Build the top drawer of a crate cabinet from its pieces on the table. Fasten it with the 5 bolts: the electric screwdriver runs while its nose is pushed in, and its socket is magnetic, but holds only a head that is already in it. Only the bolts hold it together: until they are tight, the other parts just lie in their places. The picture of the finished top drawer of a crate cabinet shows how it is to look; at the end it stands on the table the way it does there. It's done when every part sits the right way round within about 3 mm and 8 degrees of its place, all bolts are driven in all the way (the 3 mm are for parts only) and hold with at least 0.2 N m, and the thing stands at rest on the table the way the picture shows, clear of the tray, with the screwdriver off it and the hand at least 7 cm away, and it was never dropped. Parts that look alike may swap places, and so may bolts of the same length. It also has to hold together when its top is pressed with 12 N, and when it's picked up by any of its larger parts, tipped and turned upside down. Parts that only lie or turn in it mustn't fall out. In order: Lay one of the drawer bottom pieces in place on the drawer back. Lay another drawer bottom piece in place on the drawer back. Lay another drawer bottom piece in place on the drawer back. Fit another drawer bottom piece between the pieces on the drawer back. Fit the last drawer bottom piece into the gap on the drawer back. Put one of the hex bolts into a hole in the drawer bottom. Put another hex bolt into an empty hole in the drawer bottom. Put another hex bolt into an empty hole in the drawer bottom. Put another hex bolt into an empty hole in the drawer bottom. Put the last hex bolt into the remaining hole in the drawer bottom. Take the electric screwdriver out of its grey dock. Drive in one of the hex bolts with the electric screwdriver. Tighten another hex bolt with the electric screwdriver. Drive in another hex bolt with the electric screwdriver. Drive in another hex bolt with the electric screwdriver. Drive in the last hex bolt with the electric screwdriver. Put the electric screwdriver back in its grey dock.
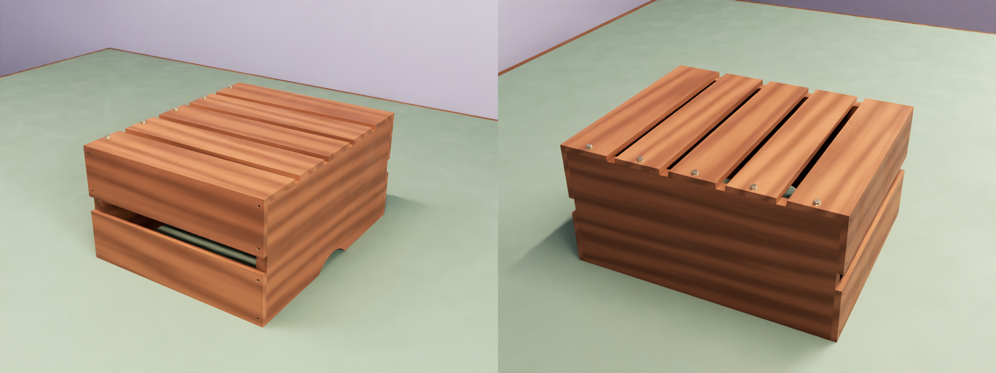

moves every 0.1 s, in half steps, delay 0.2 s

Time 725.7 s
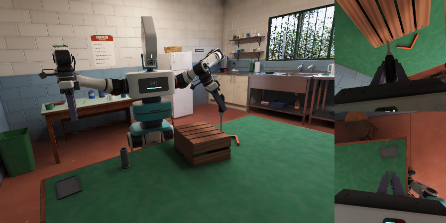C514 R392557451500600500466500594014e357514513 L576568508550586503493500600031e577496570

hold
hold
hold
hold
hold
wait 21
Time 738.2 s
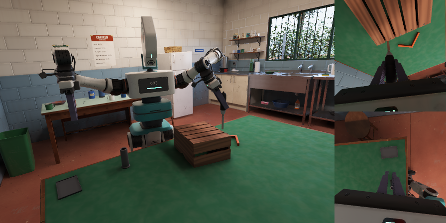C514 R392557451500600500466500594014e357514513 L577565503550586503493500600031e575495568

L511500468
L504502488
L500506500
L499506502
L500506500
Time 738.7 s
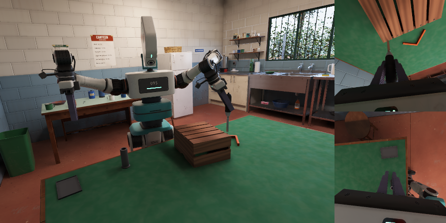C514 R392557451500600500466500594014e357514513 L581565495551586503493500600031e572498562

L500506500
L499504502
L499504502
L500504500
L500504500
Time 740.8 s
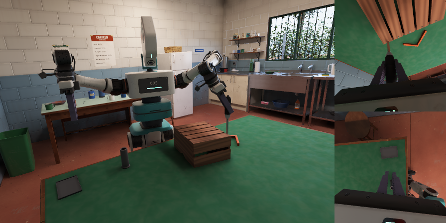C514 R392557451500600500466500594014e357514513 L580568494551586503493500600031e572499561

hold
L500510500
hold
hold
L501510498
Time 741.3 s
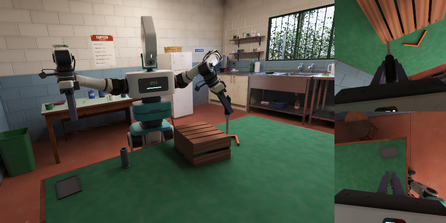C514 R392557451500600500466500594014e357514513 L580569495551586503493500600031e572498561

hold
hold
hold
L500510500
hold
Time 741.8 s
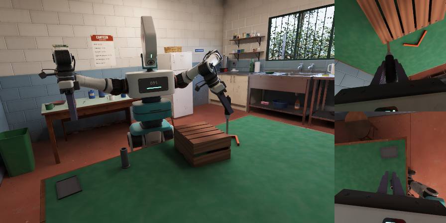C514 R392557451500600500466500594014e357514513 L580569494551586503493500600031e572499561

hold
hold
hold
L501510498
hold
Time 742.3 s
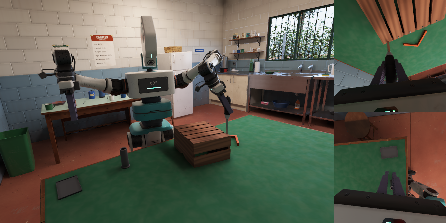C514 R392557451500600500466500594014e357514513 L580569495551586503493500600031e572499561

hold
L500510500
hold
hold
hold
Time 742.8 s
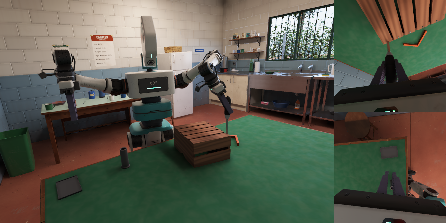C514 R392557451500600500466500594014e357514513 L580569494551586503493500600031e572499561

hold
L500510500
hold
hold
hold
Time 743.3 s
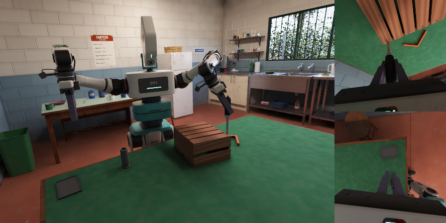C514 R392557451500600500466500594014e357514513 L580569495551586503493500600031e572499561

hold
hold
hold
L501510498
hold
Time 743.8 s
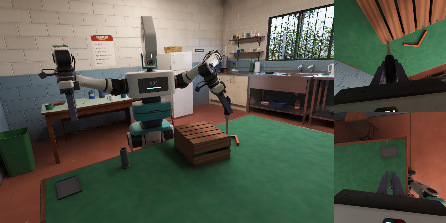C514 R392557451500600500466500594014e357514513 L580569495551586503493500600031e572499561

L500510500
hold
hold
L501510498
hold
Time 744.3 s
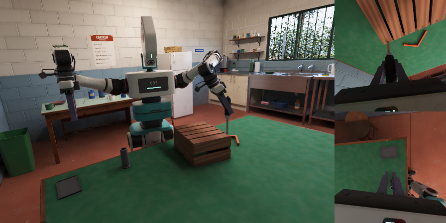C514 R392557451500600500466500594014e357514513 L580570495551586503493500600031e572499561

hold
hold
hold
hold
hold
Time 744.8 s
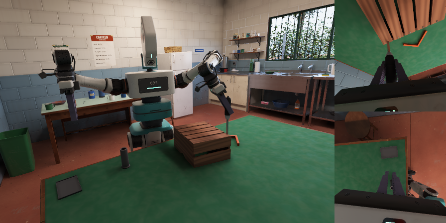C514 R392557451500600500466500594014e357514513 L580570495551586503493500600031e572499561

hold
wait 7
L498508499
L498502499
L500496500
L500492500
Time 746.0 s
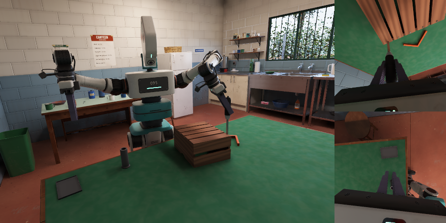C514 R392557451500600500466500594014e357514513 L580570494551586503493500600031e572499561

L500490500
L498486499
L498484499
hold
L500492500
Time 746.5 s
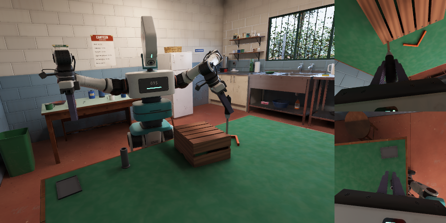C514 R392557451500600500466500594014e357514513 L580568494550587504493500600031e572499561

hold
hold
hold
hold
hold
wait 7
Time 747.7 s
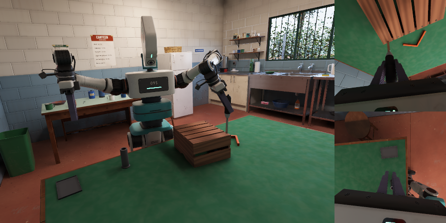C514 R392557451500600500466500594014e357514513 L580567494550587504493500600031e572498561

hold
hold
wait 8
L500500500
L500504500
L500504500
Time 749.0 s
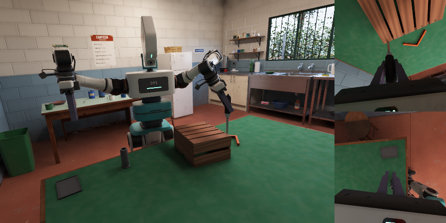C514 R392557451500600500466500594014e357514513 L580567494551586503493500600031e572498561

L500504500
L499504502
L499506502
L500508500
L500512500
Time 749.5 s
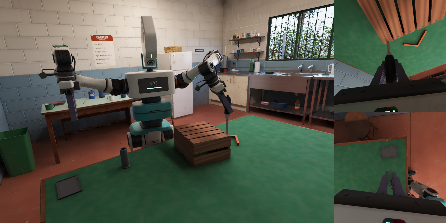C514 R392557451500600500466500594014e357514513 L580568494551586503493500600031e572499561

L500514500
L500516500
hold
hold
hold
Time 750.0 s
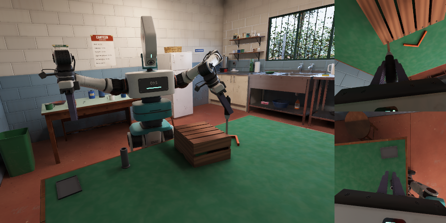C514 R392557451500600500466500594014e357514513 L580569494551586503493500600031e573499561

hold
L500504500
L498500499
L498498499
L498496499
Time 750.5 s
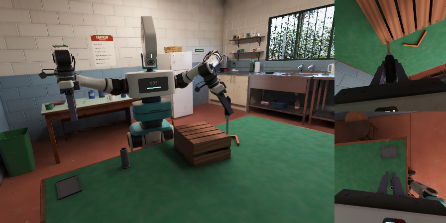C514 R392557451500600500466500594014e357514513 L580569495551586504493500600031e572499561

L501496498
L501494498
L500494500
L499492502
L497492500
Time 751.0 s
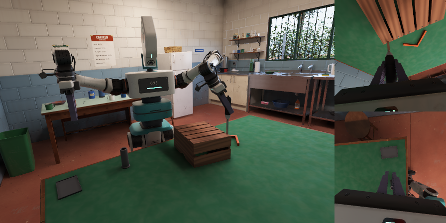C514 R392557451500600500466500594014e357514513 L581569494550586504493500600031e573499561

L496496499
L498500499
L502500497
L501498498
L499496502
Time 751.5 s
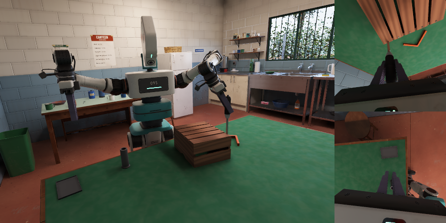C514 R392557451500600500466500594014e357514513 L580568494551586503493500600031e573499561

L498492503
L499490502
Le496492502
hold
hold
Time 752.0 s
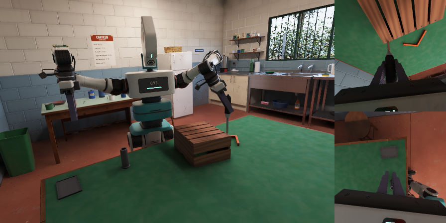C514 R392557451500600500466500594014e357514513 L580567494551586503493500600031e572499562

hold
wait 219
L496488499502504501500
L490468497502510504500
L468456493507522510500
L438460489515540516500
